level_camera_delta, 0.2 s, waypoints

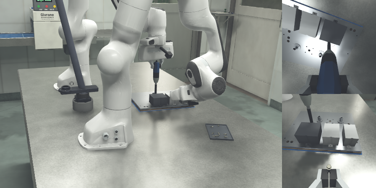R 224 490 1436, -33 45 83, 93 0 37, 2. L 91 389 1597, 2 100 -6, -81 -2 -59, 30. Camera 591, 1 32 95, 100 -3 0

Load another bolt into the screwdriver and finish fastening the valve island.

R500500500500500500498 L500503501500500500470
